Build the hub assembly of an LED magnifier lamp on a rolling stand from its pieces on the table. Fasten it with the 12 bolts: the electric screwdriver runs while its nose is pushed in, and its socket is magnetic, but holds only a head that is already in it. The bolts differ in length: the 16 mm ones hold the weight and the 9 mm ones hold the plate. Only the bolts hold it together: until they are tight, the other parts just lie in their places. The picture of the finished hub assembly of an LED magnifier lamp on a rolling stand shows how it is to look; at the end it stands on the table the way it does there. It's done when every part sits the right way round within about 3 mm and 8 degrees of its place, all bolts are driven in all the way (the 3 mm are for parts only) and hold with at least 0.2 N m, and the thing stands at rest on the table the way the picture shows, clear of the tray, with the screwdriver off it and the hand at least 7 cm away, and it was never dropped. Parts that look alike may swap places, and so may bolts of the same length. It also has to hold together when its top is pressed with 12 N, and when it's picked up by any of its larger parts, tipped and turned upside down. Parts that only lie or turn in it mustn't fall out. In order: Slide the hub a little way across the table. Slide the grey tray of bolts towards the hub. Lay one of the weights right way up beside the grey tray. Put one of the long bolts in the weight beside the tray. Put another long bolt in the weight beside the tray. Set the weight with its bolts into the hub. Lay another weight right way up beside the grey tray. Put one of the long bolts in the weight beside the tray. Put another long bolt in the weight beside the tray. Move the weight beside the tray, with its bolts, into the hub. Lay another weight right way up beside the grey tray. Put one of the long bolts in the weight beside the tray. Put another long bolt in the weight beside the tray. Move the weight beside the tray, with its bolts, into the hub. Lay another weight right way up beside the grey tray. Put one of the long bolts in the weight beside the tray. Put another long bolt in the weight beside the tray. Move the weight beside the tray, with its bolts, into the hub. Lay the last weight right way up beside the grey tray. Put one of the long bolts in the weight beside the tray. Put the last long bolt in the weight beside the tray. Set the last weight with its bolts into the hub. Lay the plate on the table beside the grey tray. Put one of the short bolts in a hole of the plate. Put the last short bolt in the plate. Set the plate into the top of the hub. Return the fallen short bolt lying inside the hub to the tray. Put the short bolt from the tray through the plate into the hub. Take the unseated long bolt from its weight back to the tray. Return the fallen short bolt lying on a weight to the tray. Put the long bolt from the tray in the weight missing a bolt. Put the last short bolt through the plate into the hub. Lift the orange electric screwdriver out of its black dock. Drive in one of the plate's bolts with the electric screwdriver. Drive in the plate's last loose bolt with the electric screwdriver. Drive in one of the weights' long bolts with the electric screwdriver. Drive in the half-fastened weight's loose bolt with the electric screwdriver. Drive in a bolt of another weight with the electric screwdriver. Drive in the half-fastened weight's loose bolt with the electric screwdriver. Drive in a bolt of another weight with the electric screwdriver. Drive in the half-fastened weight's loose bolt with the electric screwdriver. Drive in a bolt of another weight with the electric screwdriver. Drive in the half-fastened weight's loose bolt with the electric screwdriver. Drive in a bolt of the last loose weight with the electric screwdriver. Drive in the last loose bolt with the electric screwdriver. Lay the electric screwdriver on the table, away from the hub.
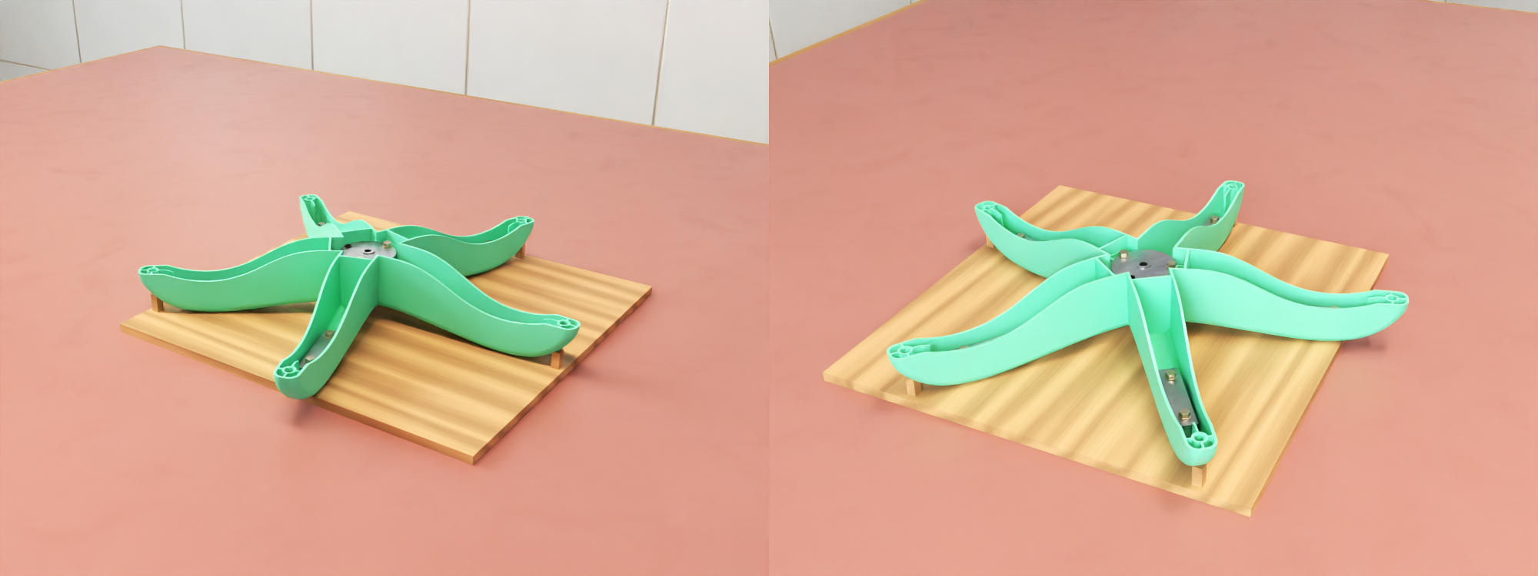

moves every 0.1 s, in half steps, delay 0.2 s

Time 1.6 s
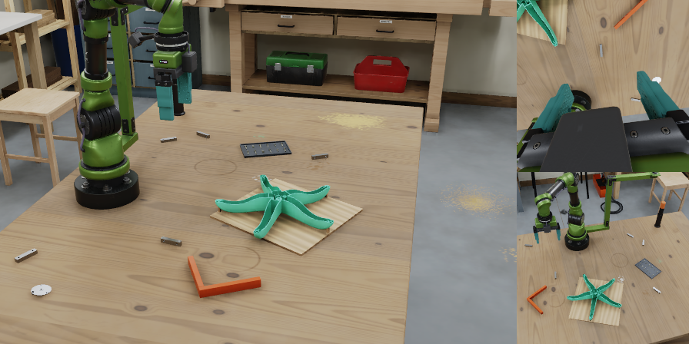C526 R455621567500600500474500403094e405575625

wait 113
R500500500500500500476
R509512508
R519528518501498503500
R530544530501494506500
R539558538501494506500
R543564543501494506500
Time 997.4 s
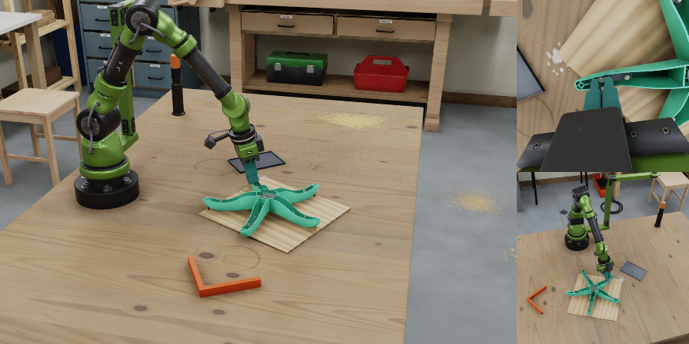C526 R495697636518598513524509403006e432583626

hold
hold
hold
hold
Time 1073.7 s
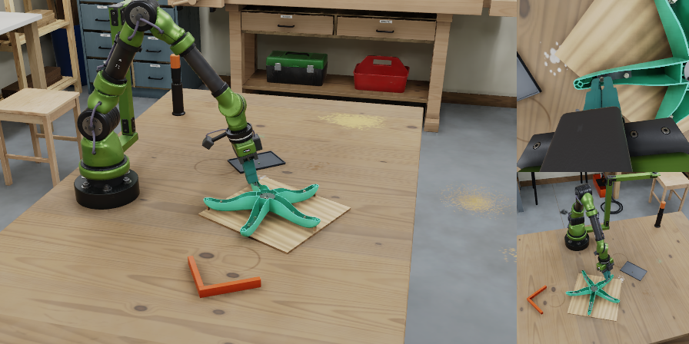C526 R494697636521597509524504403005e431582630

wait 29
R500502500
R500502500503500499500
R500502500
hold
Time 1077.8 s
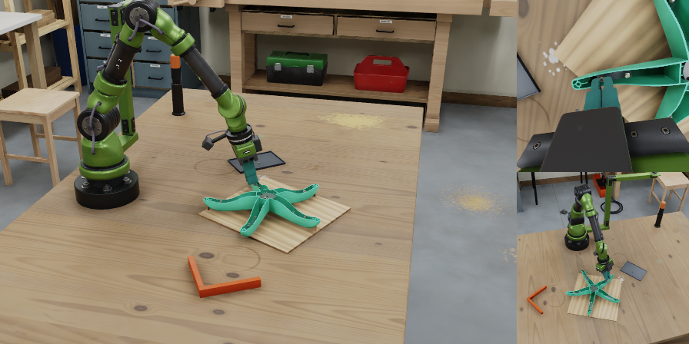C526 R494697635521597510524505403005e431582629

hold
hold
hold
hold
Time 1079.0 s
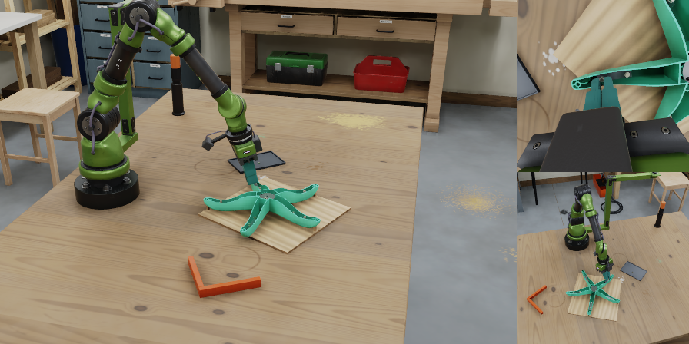C526 R494697635521597510524505403005e431582629

hold
hold
hold
hold
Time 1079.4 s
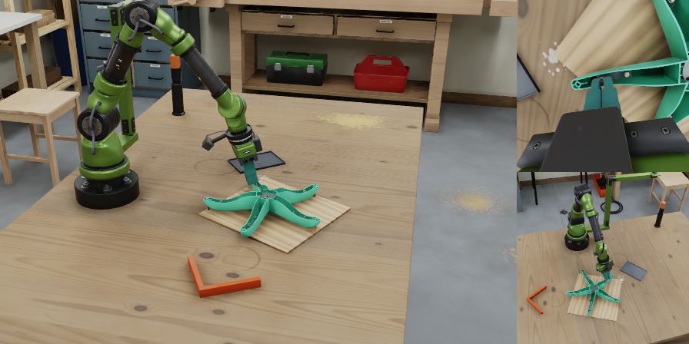C526 R494697635521597510524505403005e431582629

hold
hold
hold
hold
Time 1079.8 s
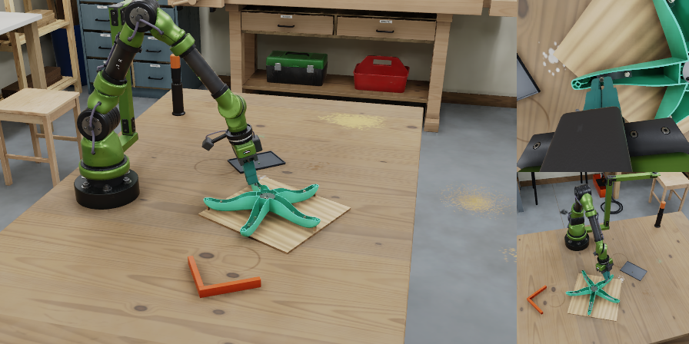C526 R494697635521597510524505403005e431582629

hold
hold
hold
hold
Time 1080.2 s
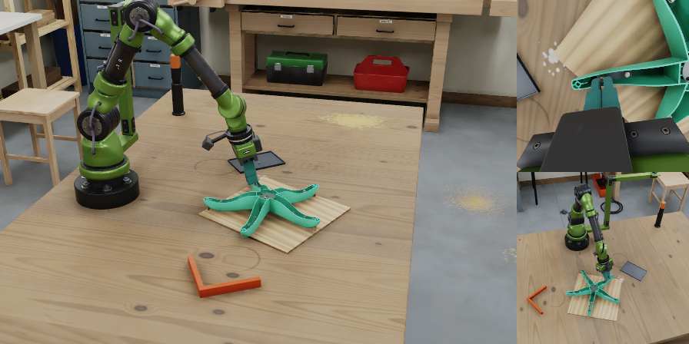C526 R494697635521597510524505403005e431582629

hold
hold
hold
hold
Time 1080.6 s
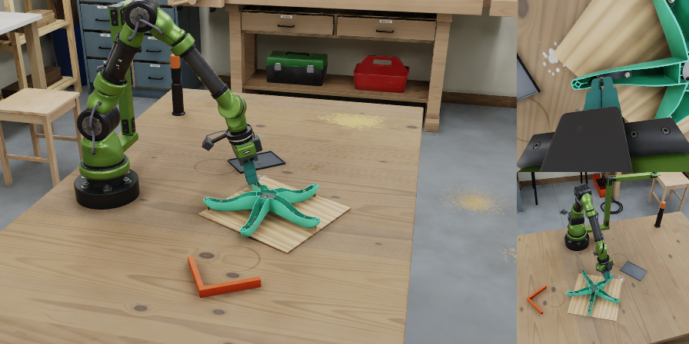C526 R494697635521597510524505403005e431582629

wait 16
R500500500500500500514
R500500500500500500505
hold
hold
hold
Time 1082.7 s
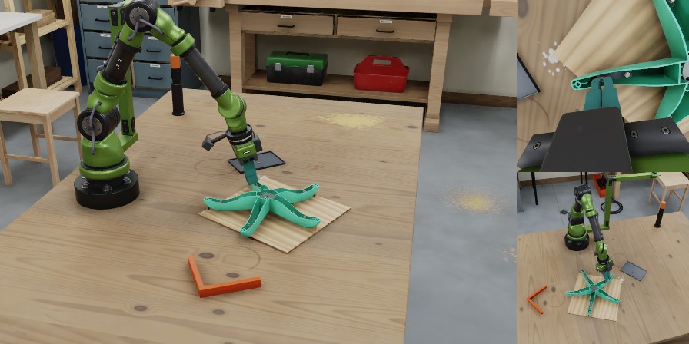C526 R494697635521597510524505403006e431582629

hold
hold
hold
hold
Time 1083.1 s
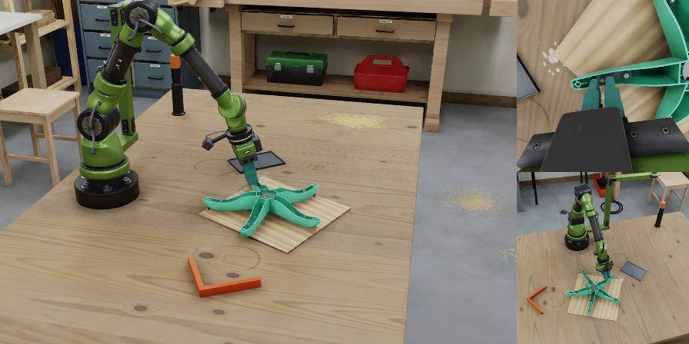C526 R494697635521597510524505403010e431582629

hold
hold
hold
hold
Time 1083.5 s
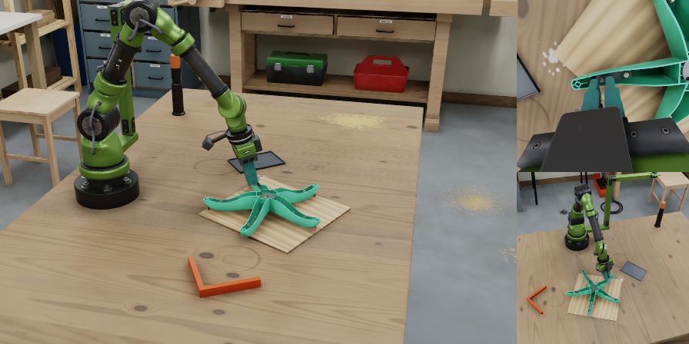C526 R494697635521597510524505403010e431582629

hold
hold
hold
hold
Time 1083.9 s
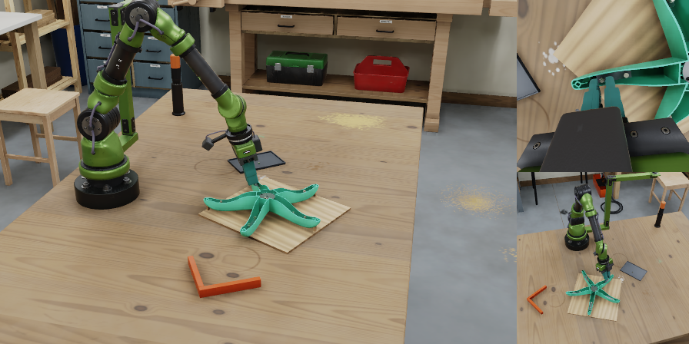C526 R494697635521597510524505403010e431582629

hold
R500496500
R500486500499500502500
R498482499497502508522
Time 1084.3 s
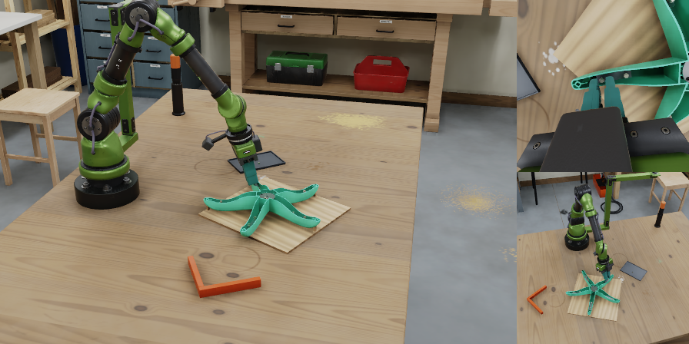C526 R494697635521597510524505403010e431582629

R497486498494506516500
R494488498493508522500
R494488498492510526500
R492488497492510526500
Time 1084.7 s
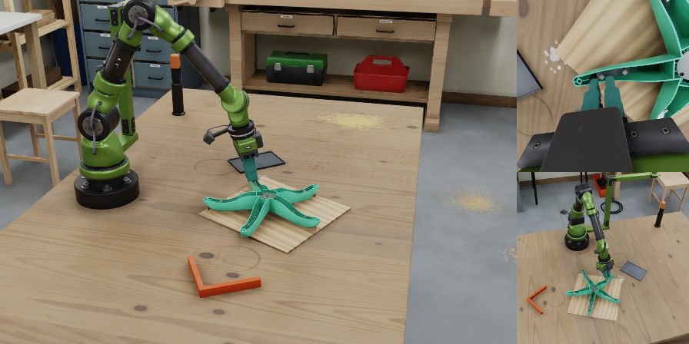C526 R494694635513599507521504402018e431582632

R492488497492510526500
R494488498493508524500
R496490499494506520500
R498494499497504512500
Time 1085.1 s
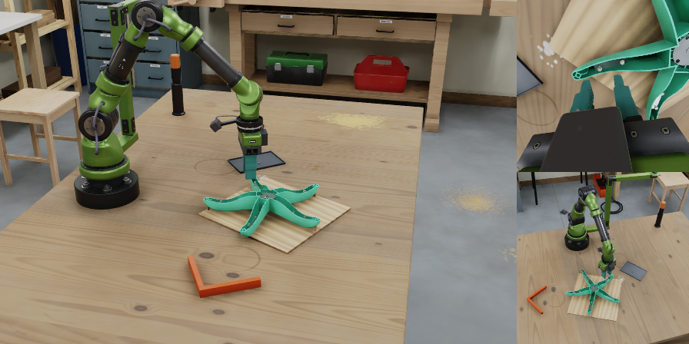C526 R492691634496600501514502401032e434584634

hold
R500500500
hold
hold
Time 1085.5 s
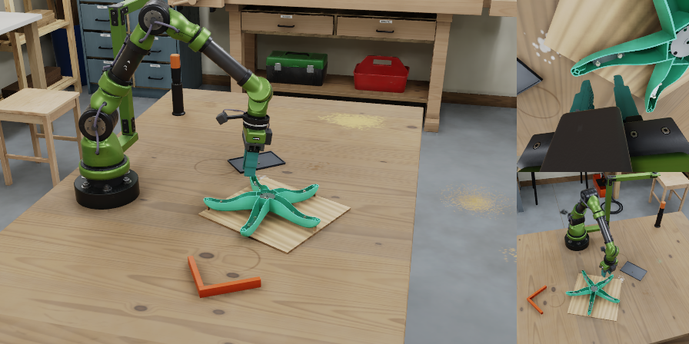C526 R492690634486599499511500401032e438586635

Re499500490
hold
hold
hold
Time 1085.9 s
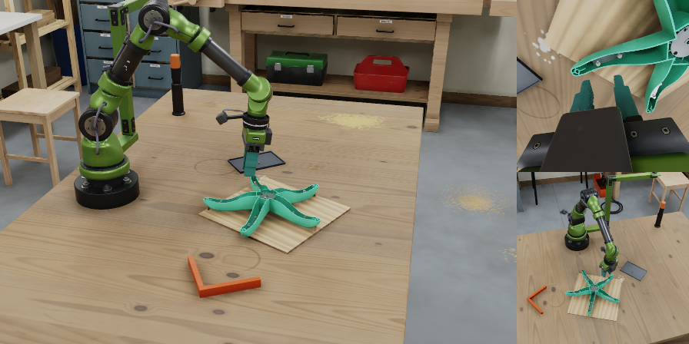C526 R492690634486599499511500401032e437586634

hold
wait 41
R499500504499506504500
R501500513500514507500
R500502522501520513500
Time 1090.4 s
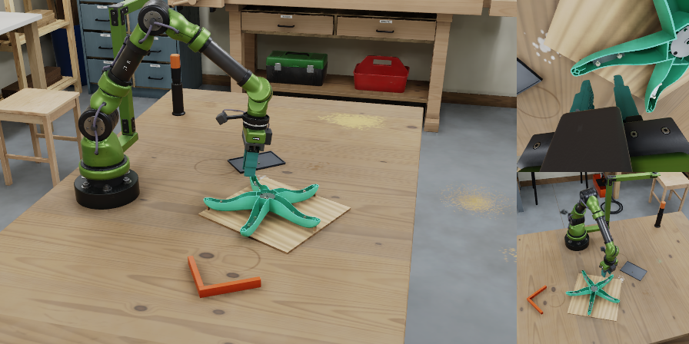C526 R492690634486599499510500401032e437586634

R501502527502526516500
R501502532501530517500
R501502534502530518500
R501502534504530519500
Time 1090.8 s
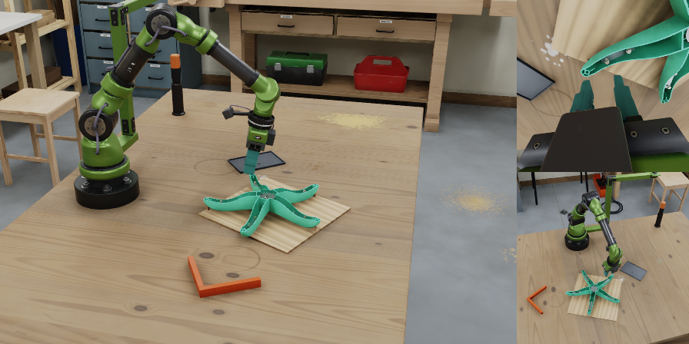C526 R492690640475597503490501400032e443590636

R504502534505532518500
R504500534506532516500
R503498536508530517500
R503498536508530517500
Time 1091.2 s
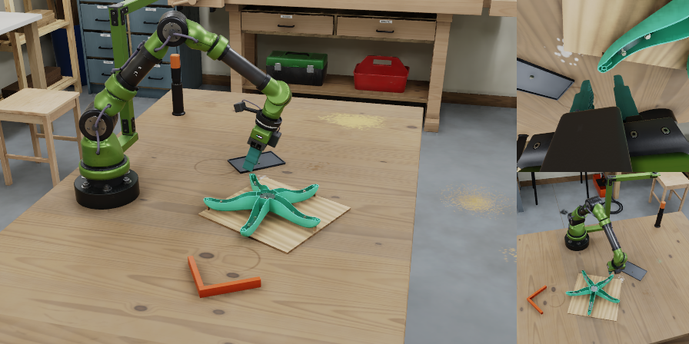C526 R492691648464592514466501406032e449594637

R503498536509532516500
R506498535509532516500
R506498535511530517500
R504498537512530515500
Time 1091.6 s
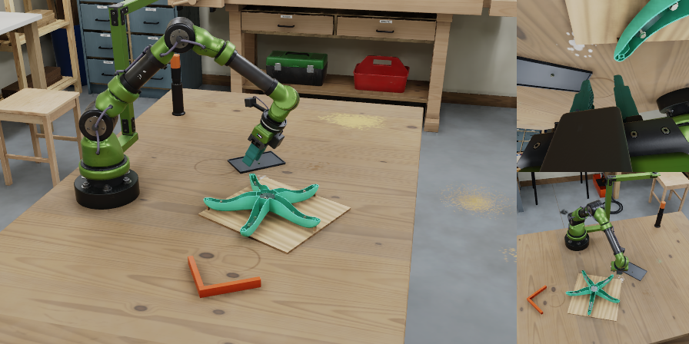C526 R493690655458587527448501415032e452597636

R507498536513530513500
R507498536514530512500
R507498536514532512500
R507500536514532512500
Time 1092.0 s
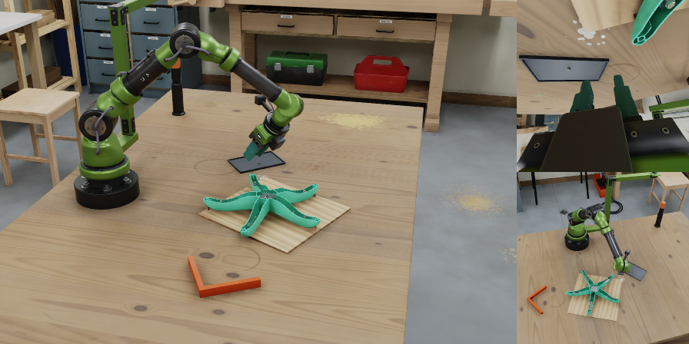C526 R494690663457578544429501429032e455600635

R509502537515530510500
R509506537516530508500
R510508536516532508500
R511508534516532508500
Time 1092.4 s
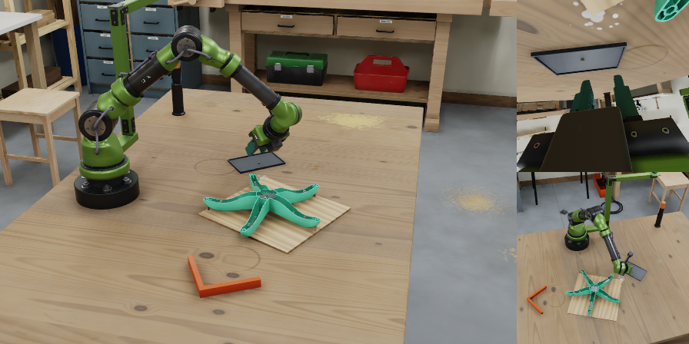C526 R496690672464568564413501451032e456602634

R511510534517530507500
R509510530516526506500
R507508522511520505500
R504504512508512503500
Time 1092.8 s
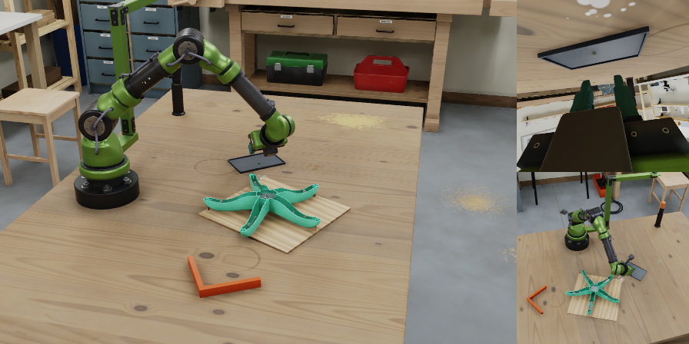C526 R498692680477557579404501471032e457604632

R501500506
R502500501500502500500
R500500500
hold
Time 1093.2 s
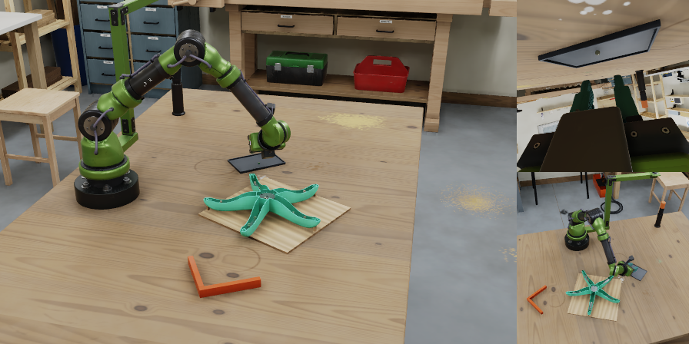C526 R499693681481554582403500477032e458604632

Re501500488
hold
hold
hold
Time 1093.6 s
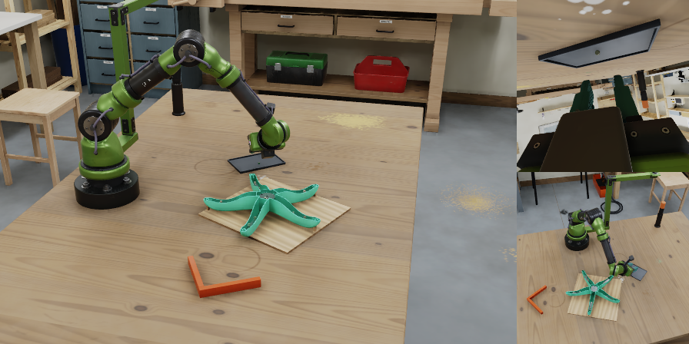C526 R499693681481554582403500477032e457604630

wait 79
R500502500500498500478
R499506502500496500500
R499512502500494500500
R501516503
R502518501
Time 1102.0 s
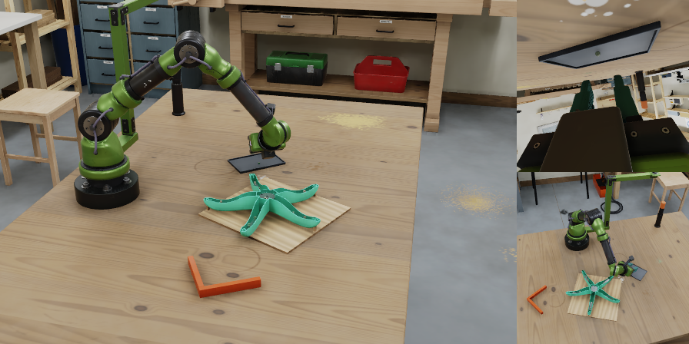C526 R499693681480555581403500476032e458605630

R500518500
R500516500
R500514500
R500512500
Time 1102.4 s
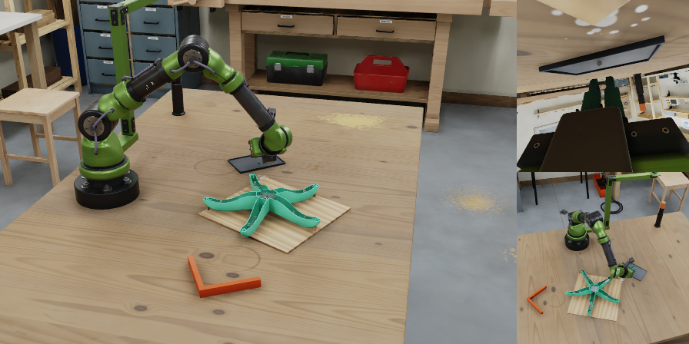C526 R499698682478554581403500474010e460608630

R500512500
R500512500
R500510500
R500506500
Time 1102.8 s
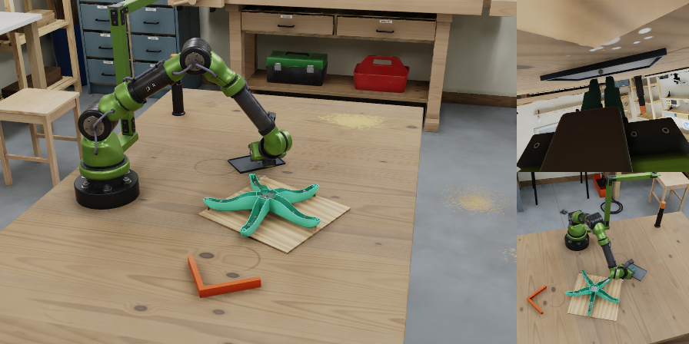C526 R499700682478554581403500474010e461610630

R500506500
R500508500
hold
R501502498500500500490
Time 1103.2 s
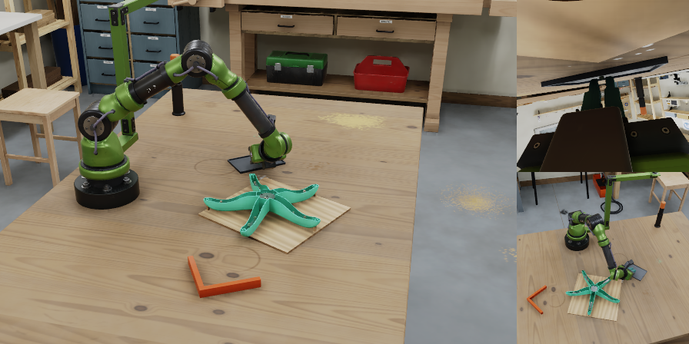C526 R499702682478554581403500474010e462611630

hold
hold
hold
hold
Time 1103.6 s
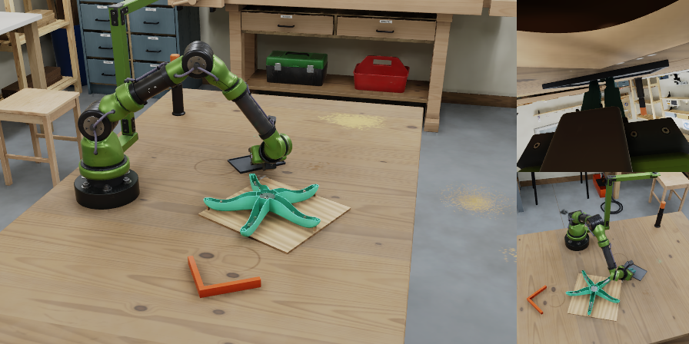C526 R499702682479554581403500474007e462611630

hold
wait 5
Re500500486
hold
hold
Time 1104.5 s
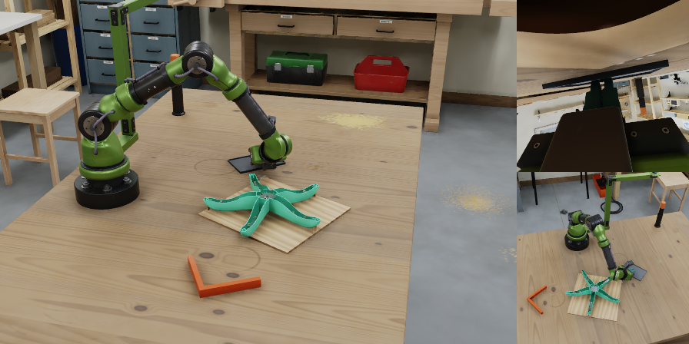C526 R499702682478554581403500474006e462611629

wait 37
R499496502
R499476502
R500452500498498499500
R501440488495492497500
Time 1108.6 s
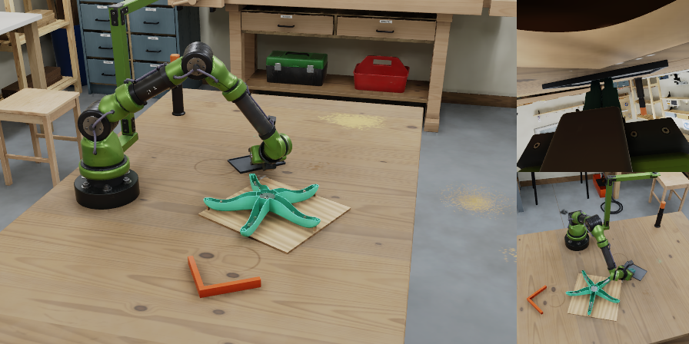C526 R499702682478554581403500474006e462611628

R499438476491484496500
R497448464486474496500
R496460459483470493500
R498472456482468491500
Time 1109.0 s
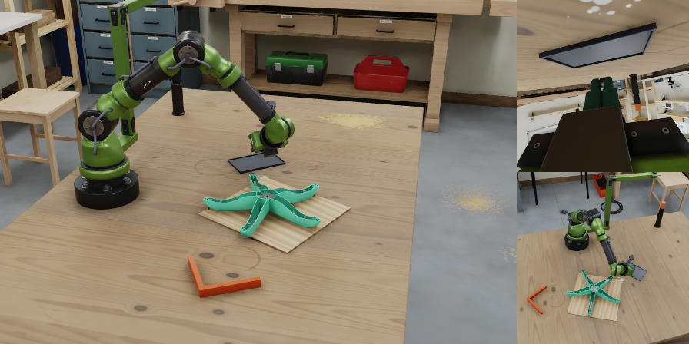C526 R499689678473559576406501466006e456602629

R501480455483468489500
R501486455486468488500
R500492454484468487500
R500496454486468486500
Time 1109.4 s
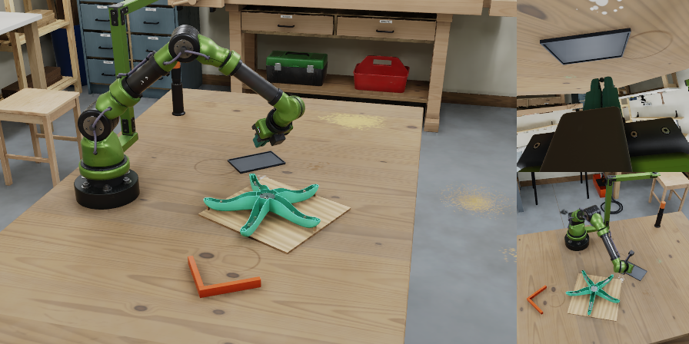C526 R498683668462571559417502444006e455601630

R501498455486468486500
R504500455486468486500
R504502455487468484500
R504502455489470483500
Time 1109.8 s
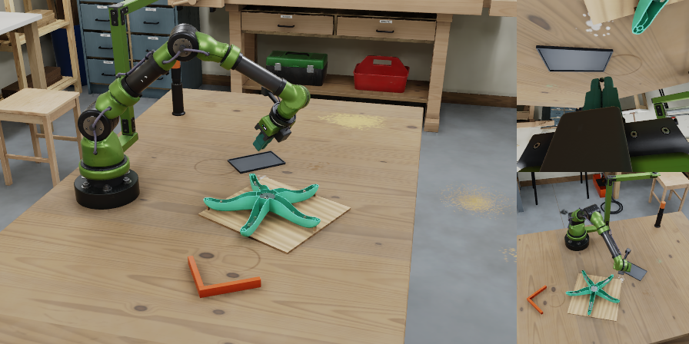C526 R499682658458581541433503425006e454600630

R504502455489470483500
R504504455489468483500
R504504455491468482500
R506502456492468480500
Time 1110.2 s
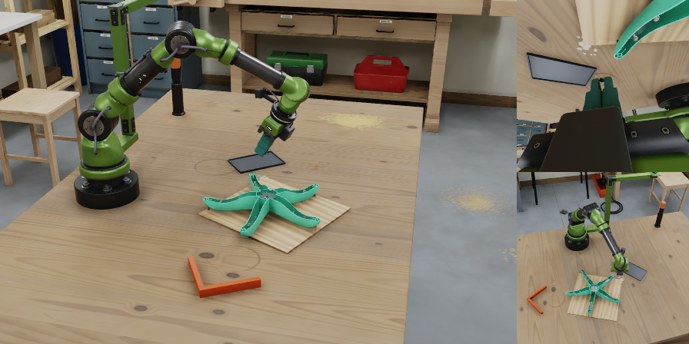C526 R500682649460588526451504413006e452598630

R507502457493468481500
R507502457493468481500
R506502456496470481500
R507500457497470479500
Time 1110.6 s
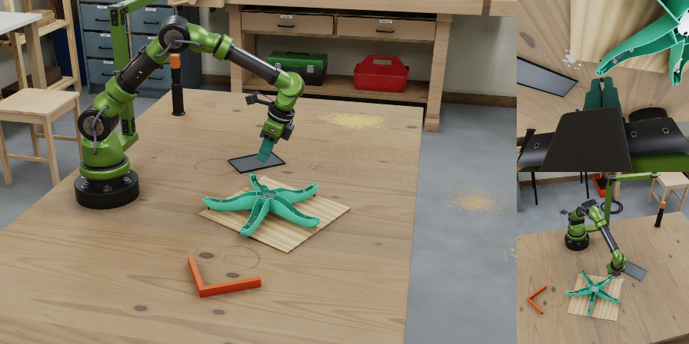C526 R501683639469594512474504403006e449595630

R508500460497468479500
R508502460499468480500
R508502460499470480500
R508502460501470481500
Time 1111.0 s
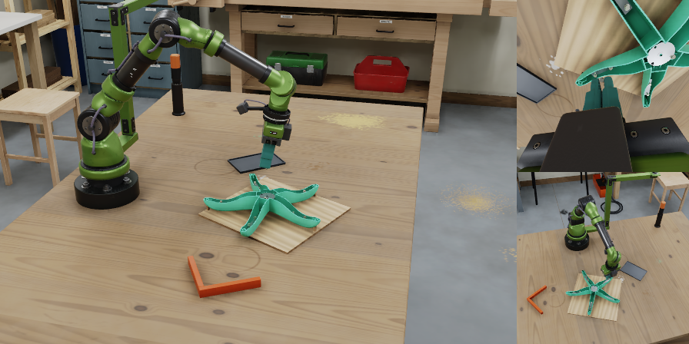C526 R503683628484599503502503400006e443590627

R508504460502468479500
R507506461502468479500
R508508462503468481500
R508508462506470480500
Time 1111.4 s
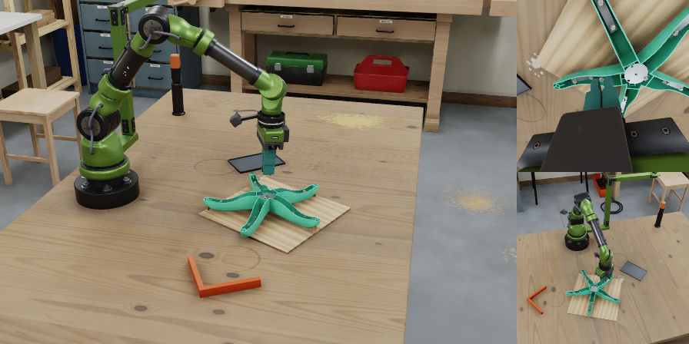C526 R505684620497600501523502403006e439588624

R507508464508472481500
R504508472506474484500
R503508481504480491500
R502504489503490495500
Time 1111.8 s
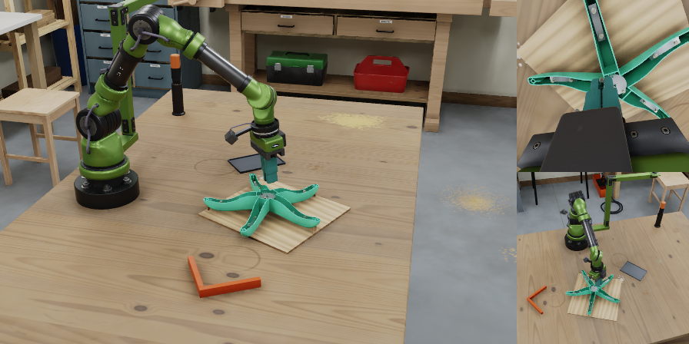C526 R507686611512599507547501412006e434587616

R501500496501498498500
hold
hold
hold
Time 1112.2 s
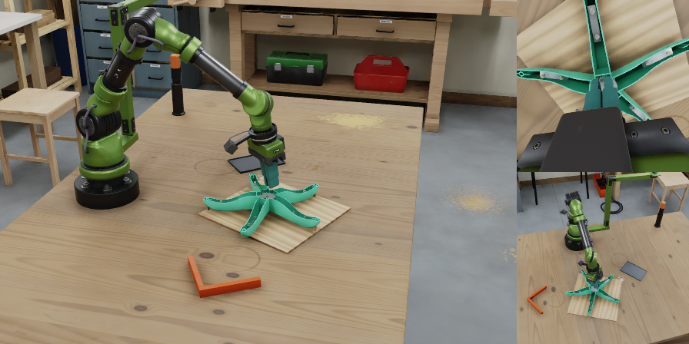C526 R507687609515598510553500415006e434587614

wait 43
R500504500
R495514497
R492522494
R494520494
